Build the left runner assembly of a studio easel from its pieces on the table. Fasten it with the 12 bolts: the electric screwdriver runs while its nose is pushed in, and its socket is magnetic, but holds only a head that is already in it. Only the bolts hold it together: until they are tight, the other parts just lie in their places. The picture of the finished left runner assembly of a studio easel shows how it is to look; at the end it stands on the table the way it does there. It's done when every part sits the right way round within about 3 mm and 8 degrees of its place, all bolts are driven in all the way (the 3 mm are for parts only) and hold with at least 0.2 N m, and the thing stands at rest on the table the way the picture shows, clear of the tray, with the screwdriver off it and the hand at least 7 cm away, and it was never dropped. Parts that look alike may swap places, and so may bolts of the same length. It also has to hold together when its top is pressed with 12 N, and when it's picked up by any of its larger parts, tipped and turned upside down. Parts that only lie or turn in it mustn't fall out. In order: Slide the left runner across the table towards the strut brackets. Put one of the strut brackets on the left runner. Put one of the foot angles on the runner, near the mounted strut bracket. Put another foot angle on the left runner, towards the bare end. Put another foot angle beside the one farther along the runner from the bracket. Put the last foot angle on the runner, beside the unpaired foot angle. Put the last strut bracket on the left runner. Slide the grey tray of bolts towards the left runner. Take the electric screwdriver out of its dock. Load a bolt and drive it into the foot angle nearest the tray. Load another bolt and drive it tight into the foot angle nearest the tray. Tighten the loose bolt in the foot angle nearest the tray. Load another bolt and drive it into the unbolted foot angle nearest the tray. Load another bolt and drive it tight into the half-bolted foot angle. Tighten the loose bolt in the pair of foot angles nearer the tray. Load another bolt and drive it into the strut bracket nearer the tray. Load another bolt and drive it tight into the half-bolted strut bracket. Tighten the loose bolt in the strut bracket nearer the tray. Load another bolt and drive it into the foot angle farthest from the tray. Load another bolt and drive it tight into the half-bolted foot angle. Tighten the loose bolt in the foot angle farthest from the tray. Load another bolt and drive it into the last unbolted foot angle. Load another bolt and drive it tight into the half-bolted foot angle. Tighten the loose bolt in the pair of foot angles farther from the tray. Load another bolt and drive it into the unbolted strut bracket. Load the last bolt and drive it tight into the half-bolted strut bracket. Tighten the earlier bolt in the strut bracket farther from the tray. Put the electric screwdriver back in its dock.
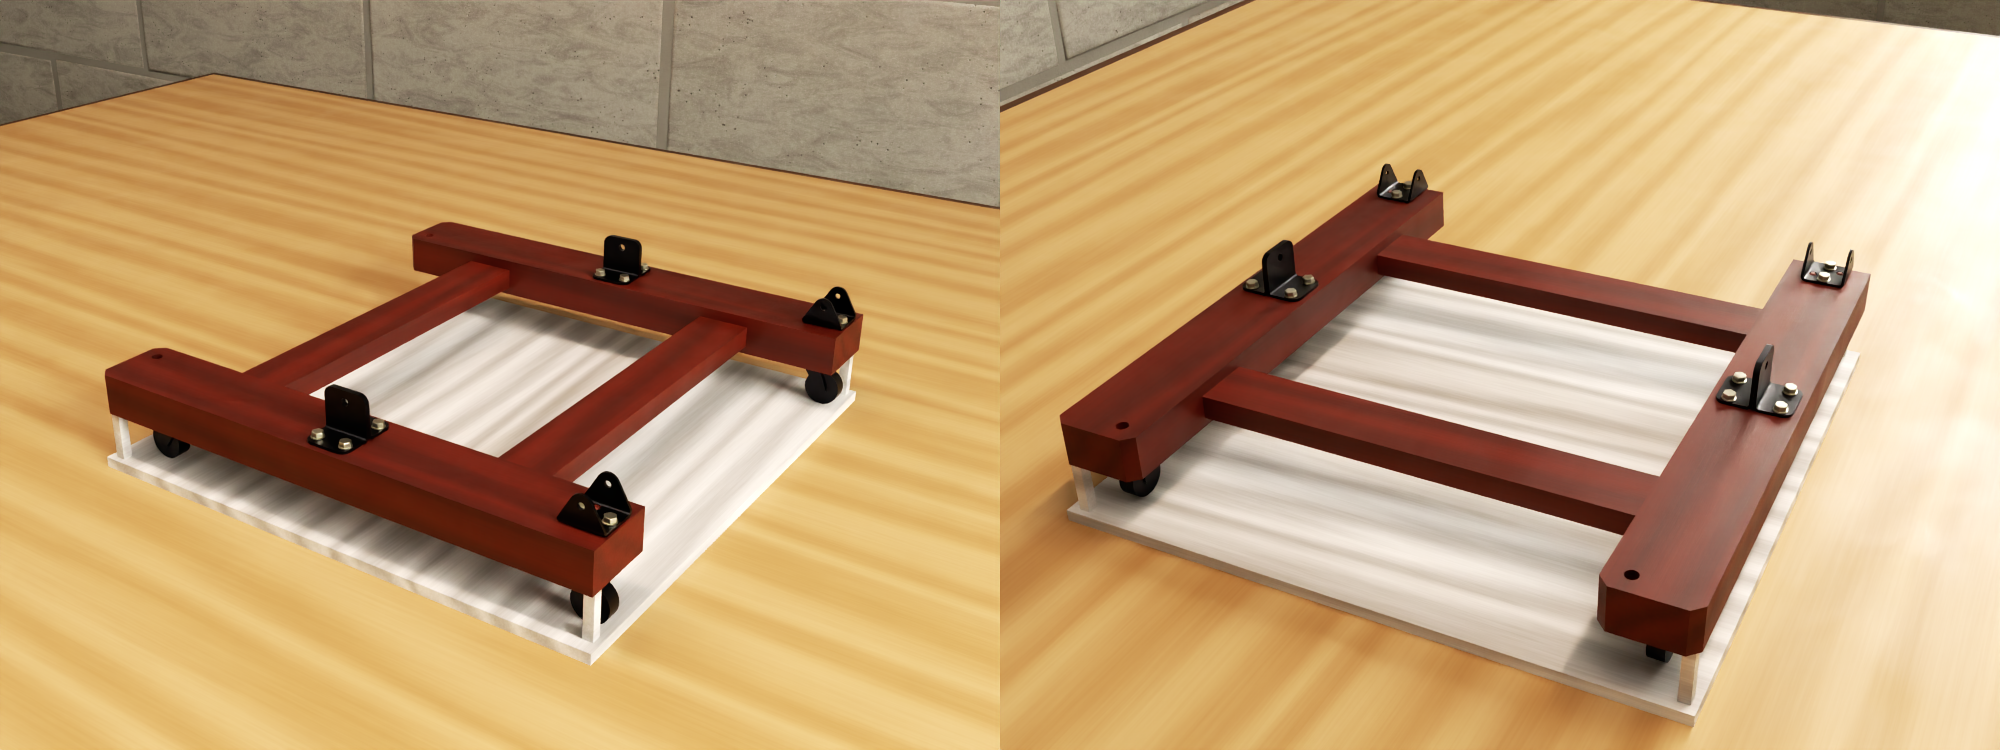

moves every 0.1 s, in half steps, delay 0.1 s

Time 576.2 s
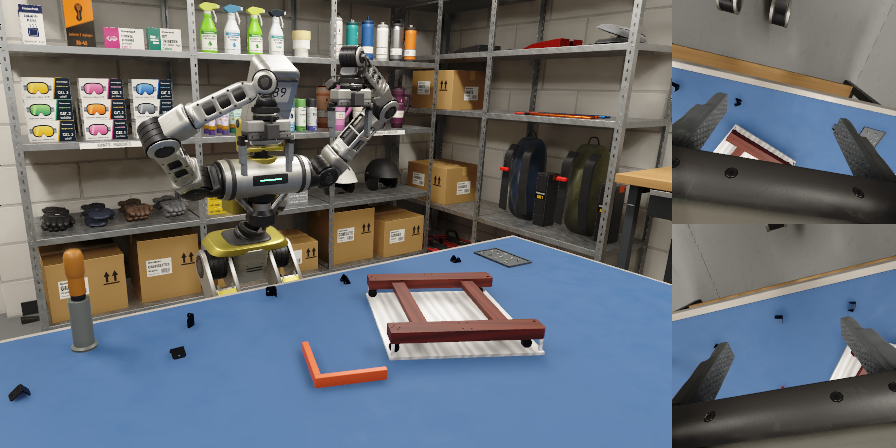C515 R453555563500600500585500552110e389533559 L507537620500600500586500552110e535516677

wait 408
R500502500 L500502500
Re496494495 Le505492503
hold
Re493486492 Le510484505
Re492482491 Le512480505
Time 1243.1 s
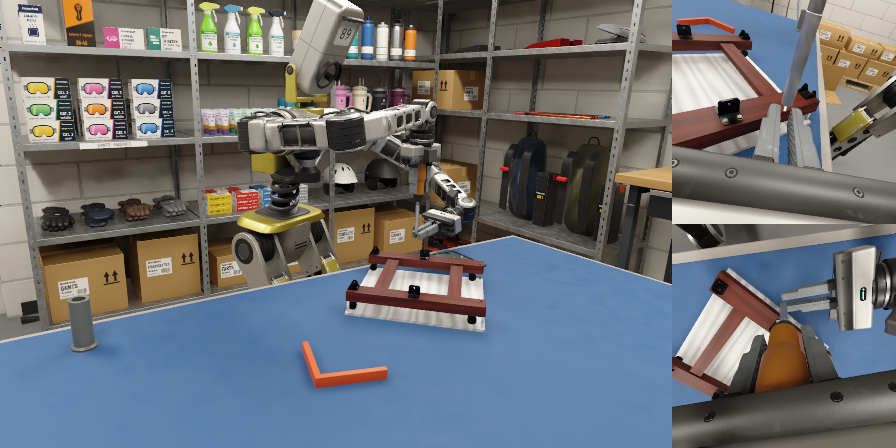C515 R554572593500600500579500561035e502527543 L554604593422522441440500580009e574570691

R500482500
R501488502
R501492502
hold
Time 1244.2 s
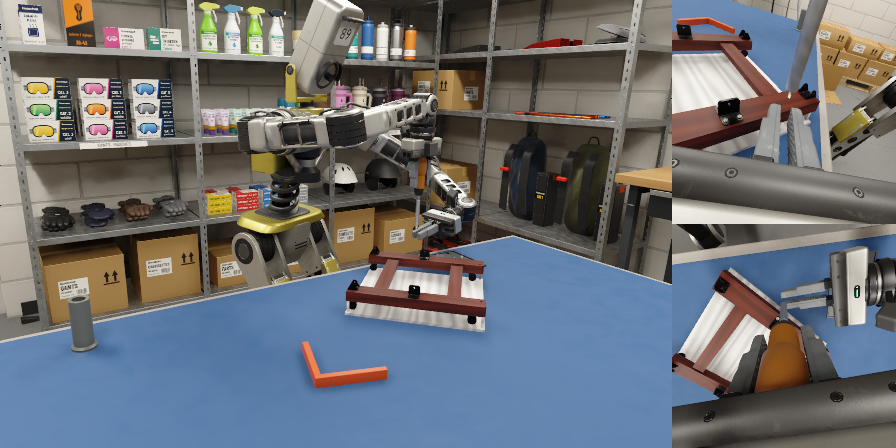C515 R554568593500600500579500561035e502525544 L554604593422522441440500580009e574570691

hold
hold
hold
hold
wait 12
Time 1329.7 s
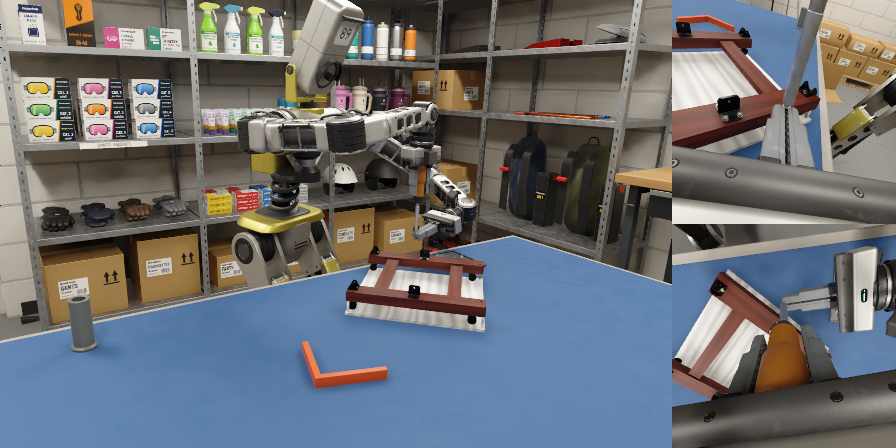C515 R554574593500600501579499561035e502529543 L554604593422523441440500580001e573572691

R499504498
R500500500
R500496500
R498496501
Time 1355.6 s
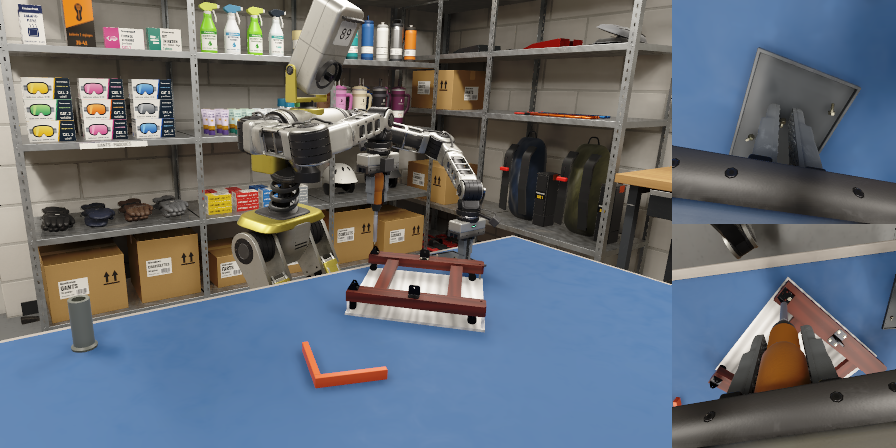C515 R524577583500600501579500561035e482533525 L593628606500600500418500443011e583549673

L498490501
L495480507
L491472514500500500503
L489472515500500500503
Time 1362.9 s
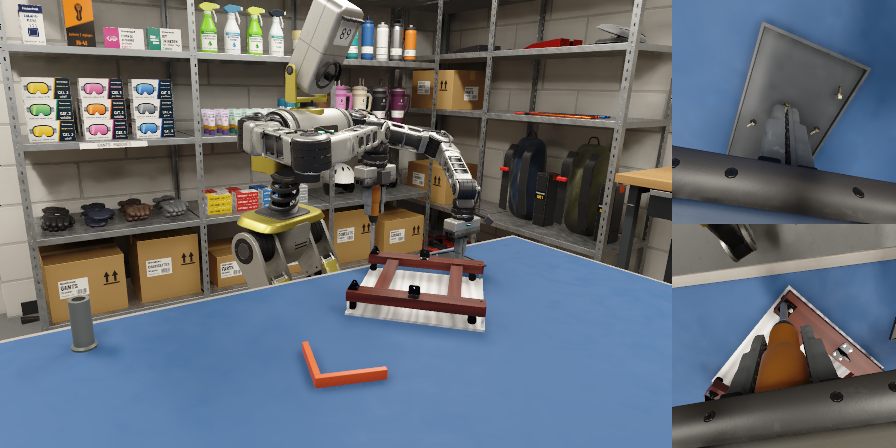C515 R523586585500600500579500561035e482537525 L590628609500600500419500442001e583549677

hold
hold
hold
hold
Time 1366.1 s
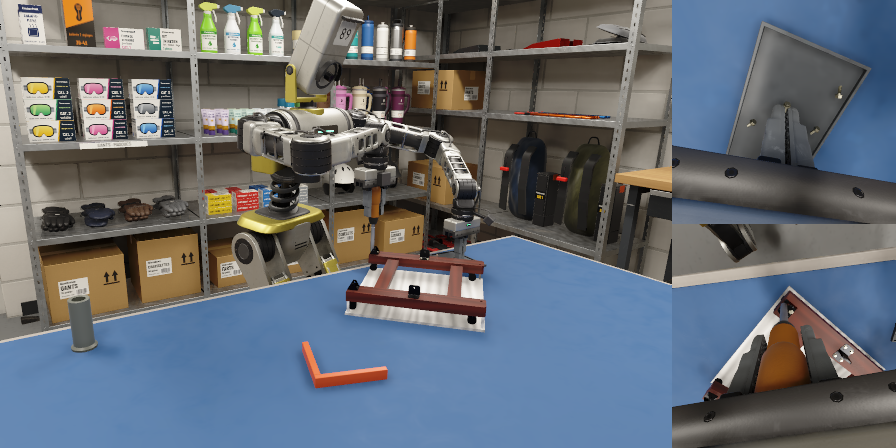C515 R523587585500600500579500561035e482538525 L590628609500600500419500442001e584549677

hold
hold
hold
hold
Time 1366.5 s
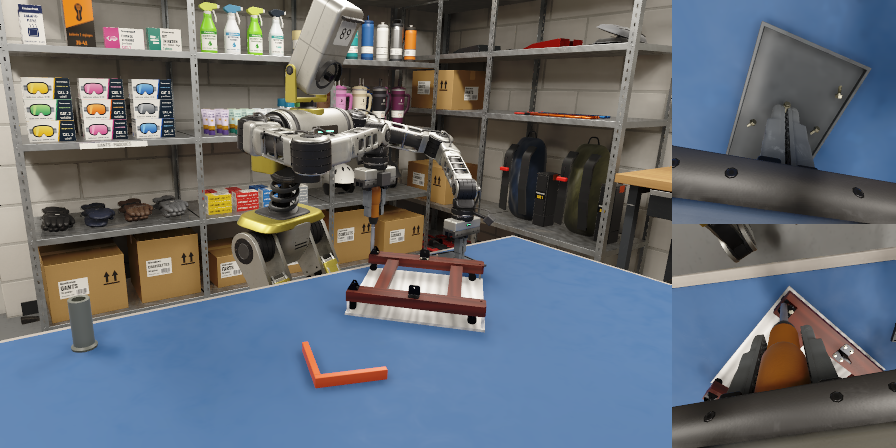C515 R523587585500600500579500561035e482538525 L590628609500600500419500442001e584549677

hold
hold
hold
R500508500
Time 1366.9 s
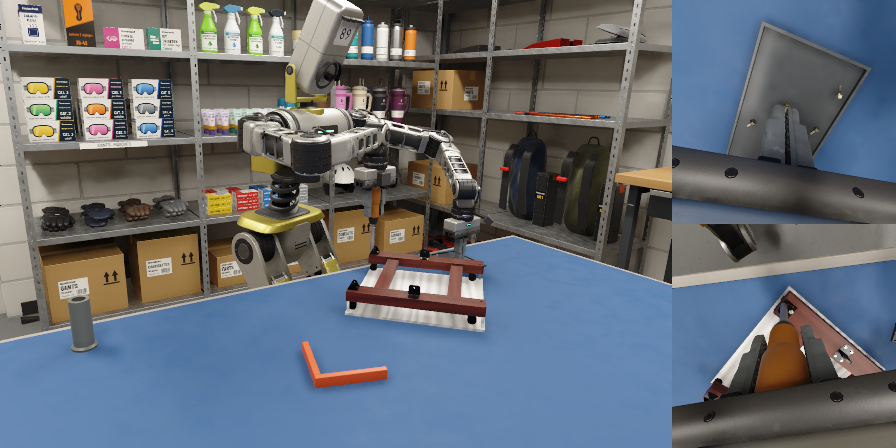C515 R523587585500600500579500561035e482538525 L590628609500600500419500442001e584549677

R500502500
R500496500
R500490500
R503486500
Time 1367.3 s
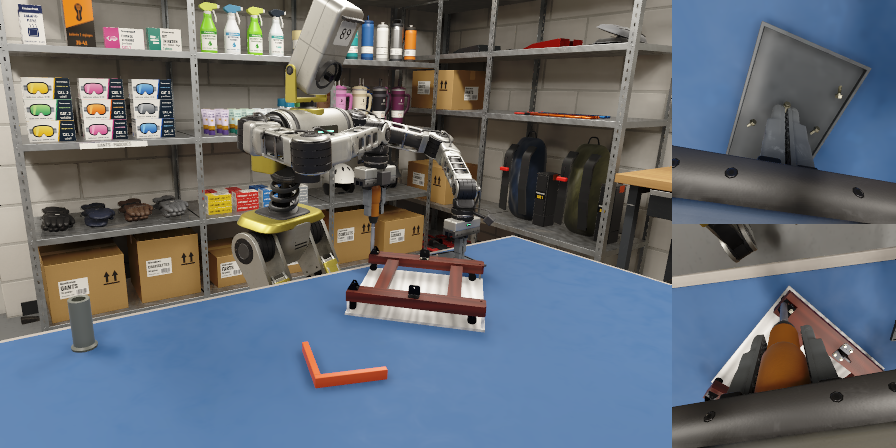C515 R523586585500600500579500561035e483538525 L590628609500600500419500442001e583549677

R506482500
R511486498
R514494495
R516500497
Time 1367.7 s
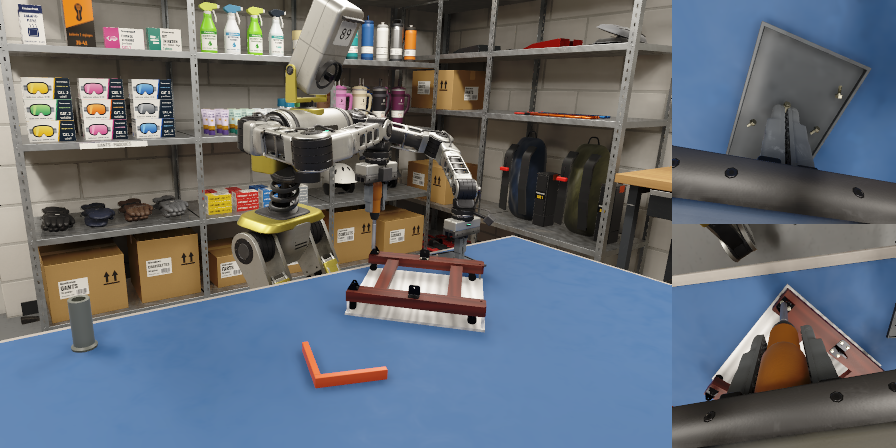C515 R524583585500600501579500561035e483536526 L590628609500600500419500442001e584549677

R511506498
R506508498
R503506497
R502504499
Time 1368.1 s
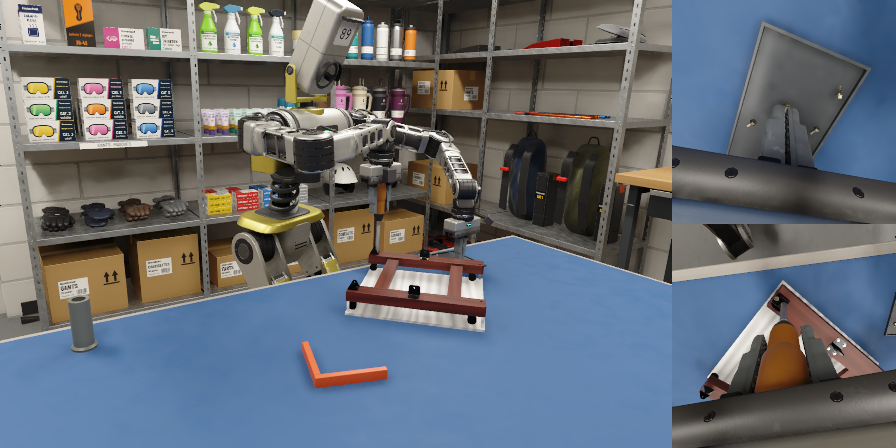C515 R526585585500600501579500561035e484537526 L590628609500600500419500442001e584549677

R500504500
R500504500
R500506500
R500508500
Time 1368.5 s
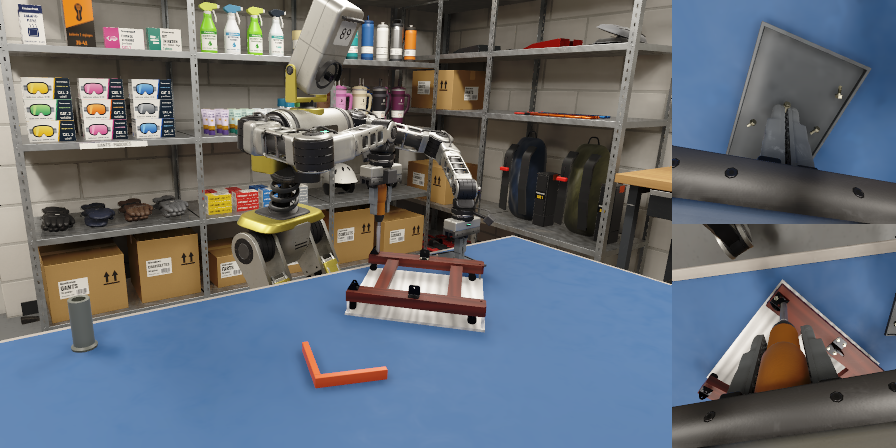C515 R526585584500600501579500561035e484537526 L590628609500600500419500442001e583549677

R500510500
hold
R498510501
hold
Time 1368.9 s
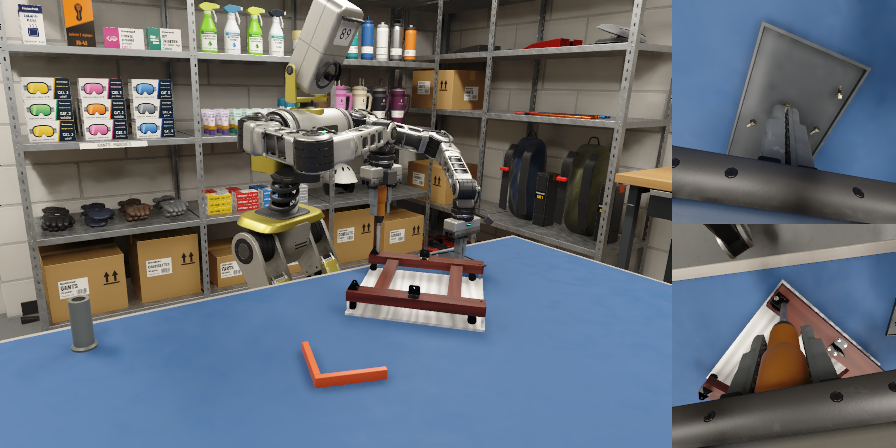C515 R526586584500600500579500561035e484537526 L590628609500600500419500442001e584549677

hold
R500510500
hold
R500508500
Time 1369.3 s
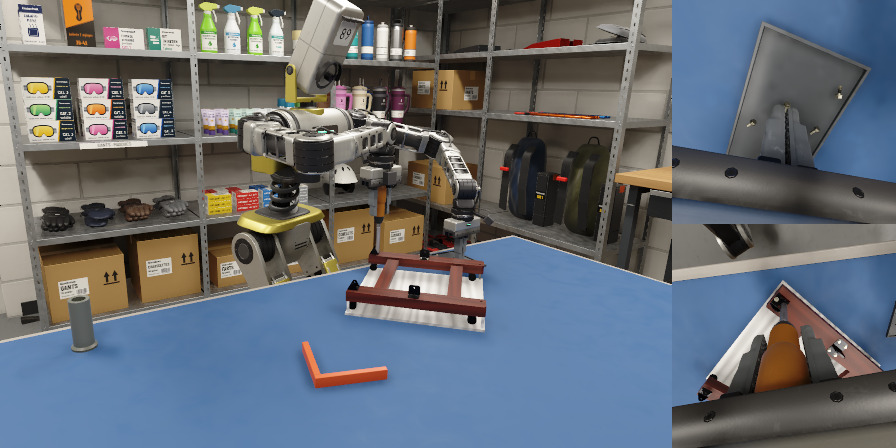C515 R526586584500600500579500561035e484538526 L590628609500600500419500442001e584549677

R500508500
R500510500
hold
hold
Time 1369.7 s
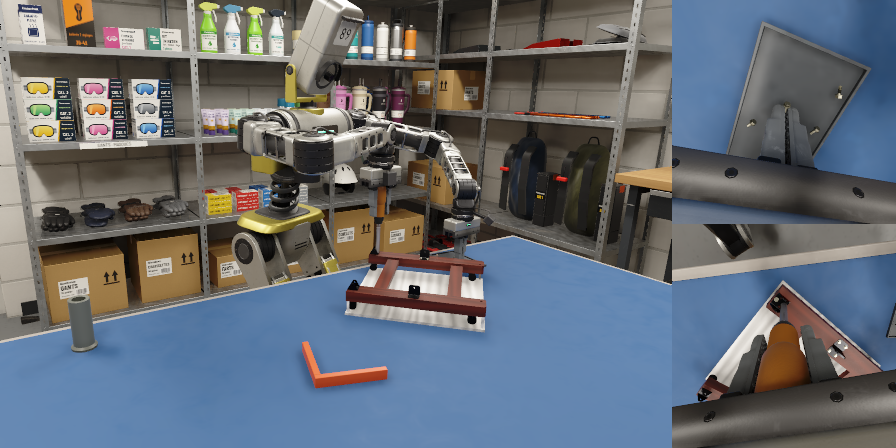C515 R526587584500600500579500561035e484538526 L590628609500600500419500442001e584549677

hold
R500510500
hold
hold
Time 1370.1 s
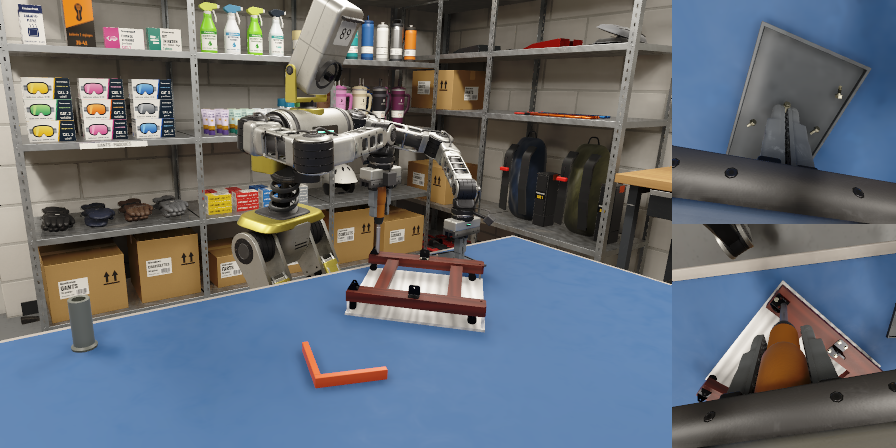C515 R526587584500600500579500561035e484538526 L590628609500600500419500442001e584549677

hold
hold
R500510500
hold
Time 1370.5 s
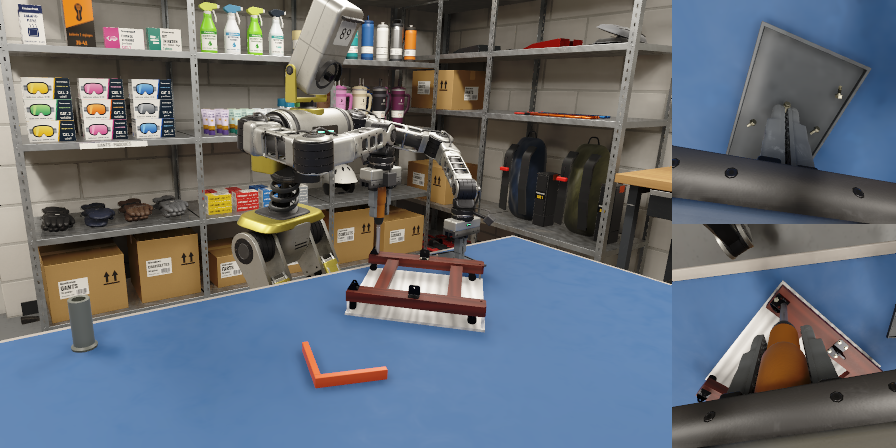C515 R526587584500600501579500561035e484538526 L590628609500600500419500442001e584549677

hold
hold
hold
hold
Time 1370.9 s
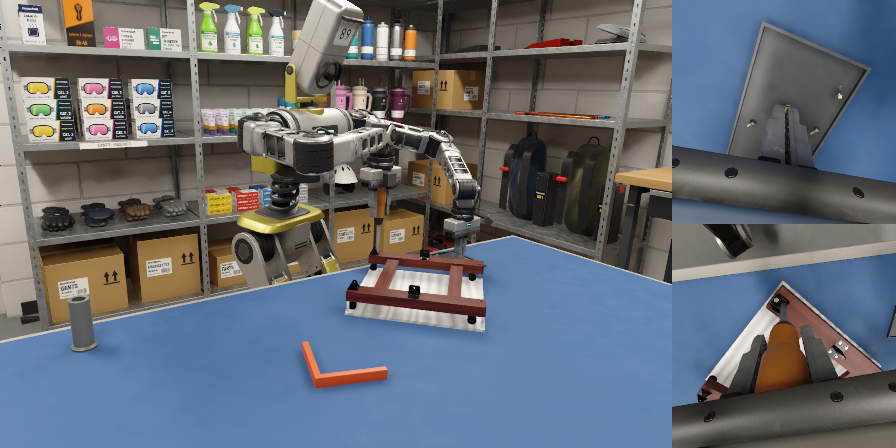C515 R526587584500600500579500561035e484538526 L590628609500600500419500442001e584549677

hold
hold
hold
hold
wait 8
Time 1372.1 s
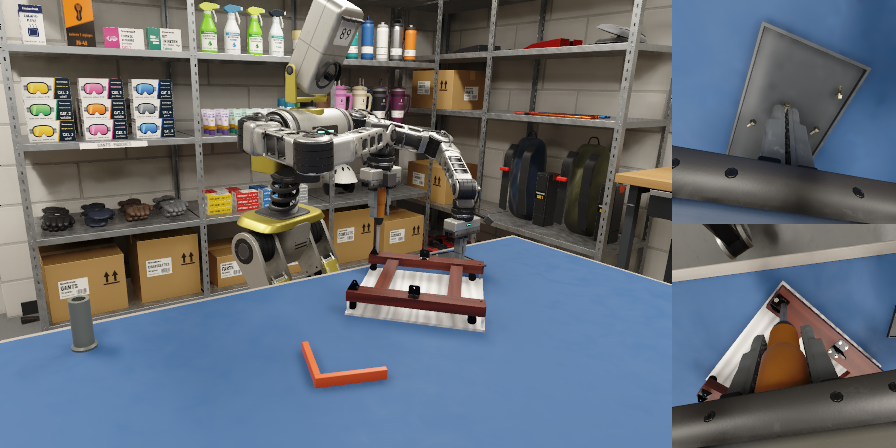C515 R526587584500600500579500561035e484538526 L590628609500600500419500442001e584549677

hold
hold
hold
hold
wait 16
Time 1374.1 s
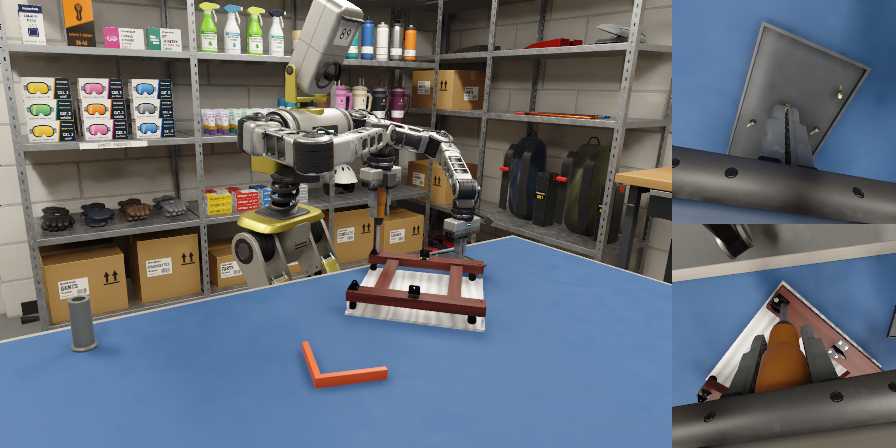C515 R526587584500600500579500561035e484538526 L590628609500600500419500442001e584549677

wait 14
L500500500
L500492500
L500484500500498500500
L499474498500490500500
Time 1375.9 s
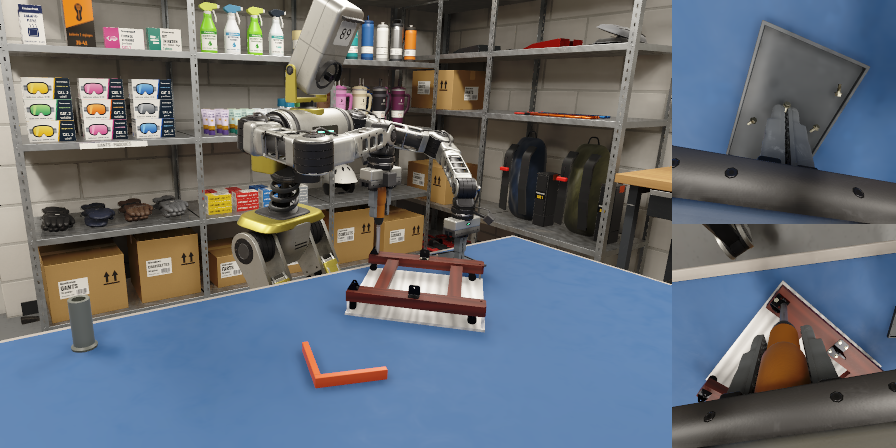C515 R526587584500600500579500561035e484538526 L590626610500600500419500442001e584549677

L495468497500478500500e504482502
L490472495500460500500
L489480494500444500500
L486488493500430500500
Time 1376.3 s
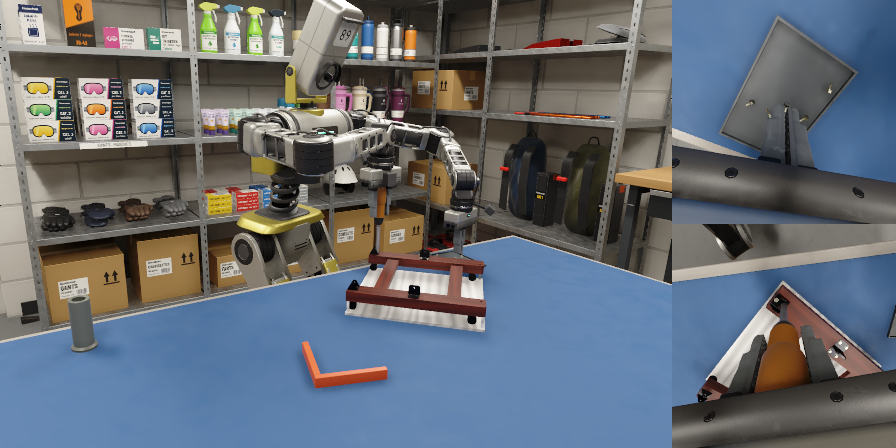C515 R526587584500600500579500561035e484538526 L588620609500600500434500424001e584546678

L483492493501422502500
L482494492500420500500e499500493
L482496492500420500500
L481496490500418500500
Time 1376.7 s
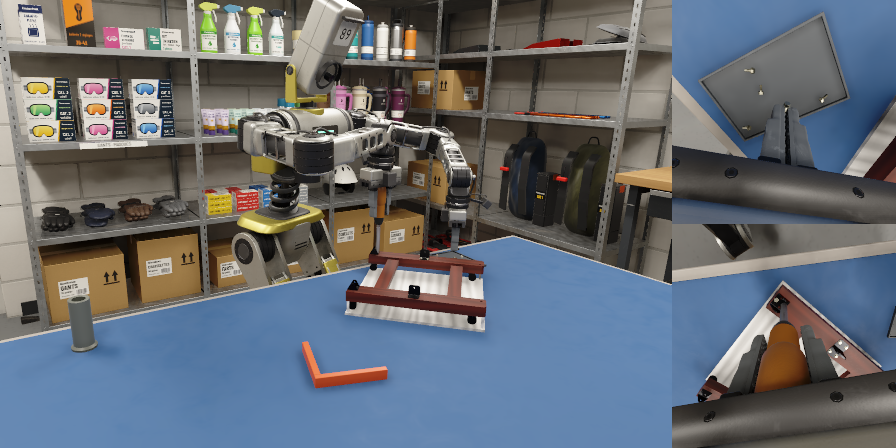C515 R526587584500600500579500561035e484538526 L585618607500600500488500401001e584546677

L481496490500418500500
L482494492500418500500e500500494
L482492495500418500500
L482492495500418500500
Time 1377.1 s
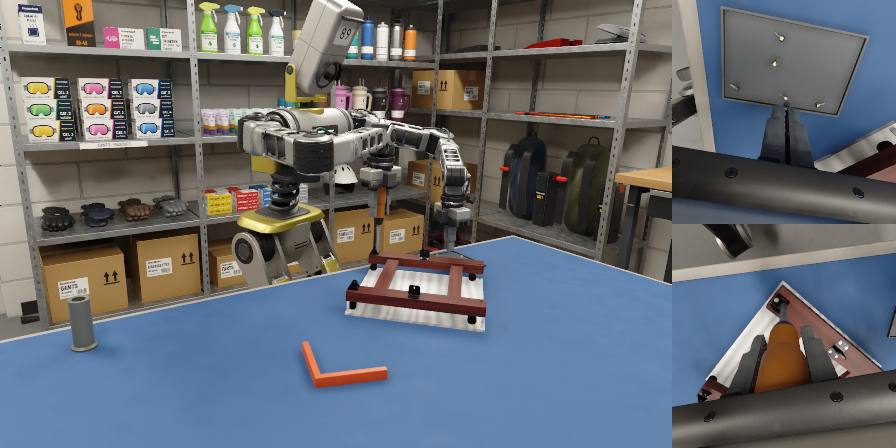C515 R526587584500600500579500561035e484538526 L581617606500600500548500413001e584547676

L482494495498418501500
L482494492498420501500
L482494492501420502500e499502490
L481496493503418500500
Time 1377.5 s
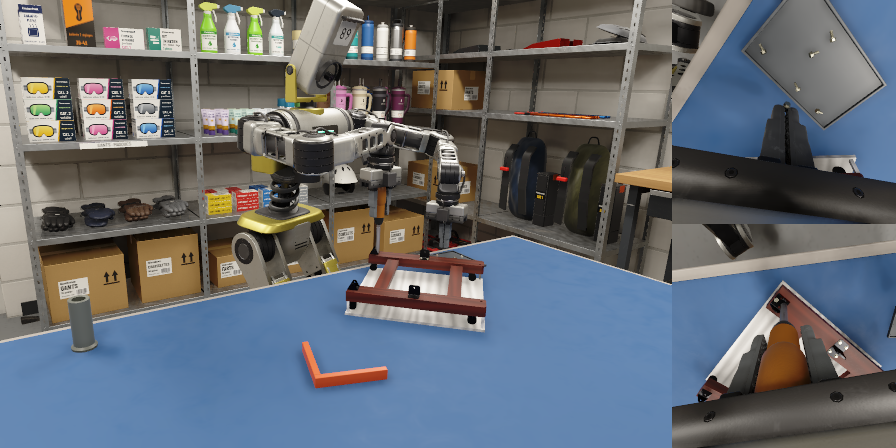C515 R526587584500600500579500561035e484538526 L576615604500600500590500457001e584549675

L482496495506418500500
L482496497510418502500
L480494496515418505500
R500506500 L479494497525422510500e497502460
